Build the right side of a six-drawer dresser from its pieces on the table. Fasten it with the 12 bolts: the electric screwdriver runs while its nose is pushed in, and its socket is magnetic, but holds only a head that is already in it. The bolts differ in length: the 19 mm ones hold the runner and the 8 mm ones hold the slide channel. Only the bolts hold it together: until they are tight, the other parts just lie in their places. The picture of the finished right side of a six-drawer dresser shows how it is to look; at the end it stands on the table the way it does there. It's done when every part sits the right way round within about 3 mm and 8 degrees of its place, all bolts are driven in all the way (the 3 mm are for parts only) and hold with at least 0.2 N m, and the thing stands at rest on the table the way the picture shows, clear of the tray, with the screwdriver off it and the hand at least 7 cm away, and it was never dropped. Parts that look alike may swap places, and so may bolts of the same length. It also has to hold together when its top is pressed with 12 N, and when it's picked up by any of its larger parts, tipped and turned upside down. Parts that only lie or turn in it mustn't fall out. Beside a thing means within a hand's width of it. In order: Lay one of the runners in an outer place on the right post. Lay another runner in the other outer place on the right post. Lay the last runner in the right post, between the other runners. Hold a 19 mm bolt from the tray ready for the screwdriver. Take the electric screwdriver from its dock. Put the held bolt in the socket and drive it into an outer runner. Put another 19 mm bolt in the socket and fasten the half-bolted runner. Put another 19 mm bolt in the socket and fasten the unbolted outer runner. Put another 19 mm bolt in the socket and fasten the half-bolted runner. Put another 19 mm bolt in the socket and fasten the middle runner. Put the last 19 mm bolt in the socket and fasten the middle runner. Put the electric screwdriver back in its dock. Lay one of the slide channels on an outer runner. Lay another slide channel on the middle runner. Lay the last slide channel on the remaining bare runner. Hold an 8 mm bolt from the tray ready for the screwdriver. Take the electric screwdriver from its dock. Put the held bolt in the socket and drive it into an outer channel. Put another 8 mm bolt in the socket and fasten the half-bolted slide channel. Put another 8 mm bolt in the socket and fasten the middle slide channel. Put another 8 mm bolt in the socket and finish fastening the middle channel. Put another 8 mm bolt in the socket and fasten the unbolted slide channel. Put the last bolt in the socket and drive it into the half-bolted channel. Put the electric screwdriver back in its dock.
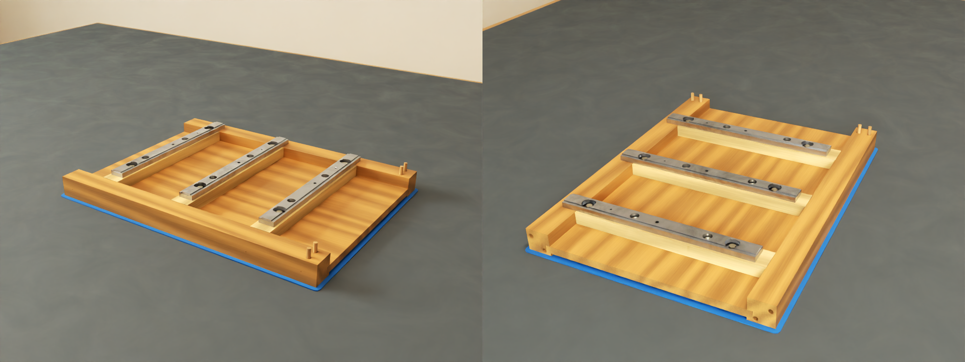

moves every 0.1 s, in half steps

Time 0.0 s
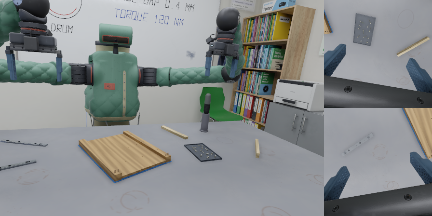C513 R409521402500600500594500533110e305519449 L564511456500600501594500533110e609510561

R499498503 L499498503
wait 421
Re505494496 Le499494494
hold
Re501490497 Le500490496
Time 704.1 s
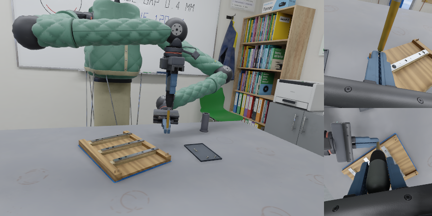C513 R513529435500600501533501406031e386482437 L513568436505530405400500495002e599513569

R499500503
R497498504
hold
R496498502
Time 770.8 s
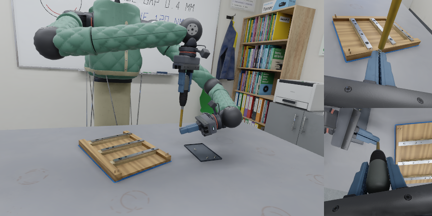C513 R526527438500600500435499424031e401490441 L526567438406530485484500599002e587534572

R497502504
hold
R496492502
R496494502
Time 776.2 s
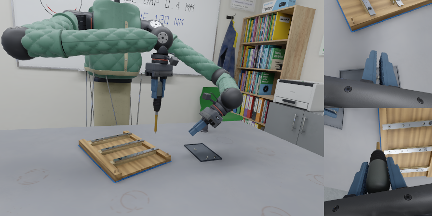C513 R499536442500600499435500424031e373493438 L538570441433573490492507599007e598517571

R405526523 L520510510502508448500
R432530515 L519508511502510448500
R461534507 L518508509504510447500e502468457
R486522504 L519510507504510447500
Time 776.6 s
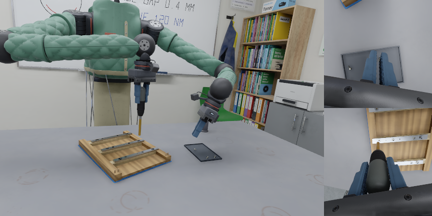C513 R484543445500600500435500424031e359497440 L542573443465593494502507600007e600509567

R496504500 L520508506505510449500
R498496501 L517506507505510451500
L515510508506510457500
L508520507505506473500
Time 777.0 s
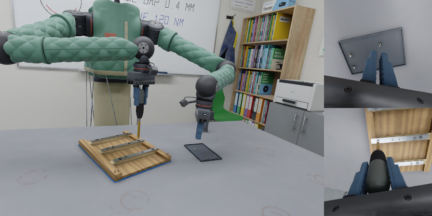C513 R484544445500600500435499424031e358497440 L547576444498600499511501599007e599505559

L505530506
L502522504501500497500
L499508503
hold
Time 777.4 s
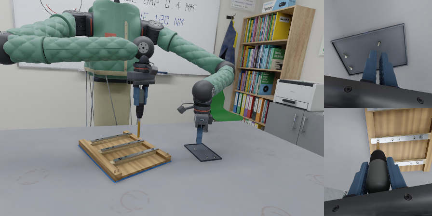C513 R484544445500600500435499424031e358497440 L548581445503600501512499599007e598506558

hold
hold
hold
hold
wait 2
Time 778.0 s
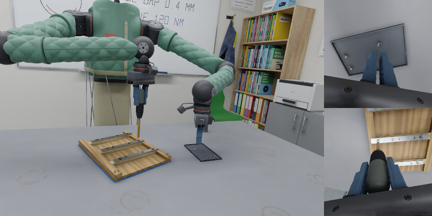C513 R484544445500600500435499424031e358497440 L548581445503600501512499599007e598506558

hold
hold
hold
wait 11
R498496501
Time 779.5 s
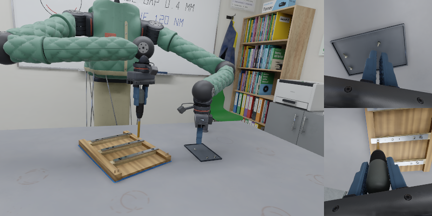C513 R484544445500600500435499424031e358497440 L548581445503600501512499599007e598506558

R501496497
R502498495
R501504497
R500512500
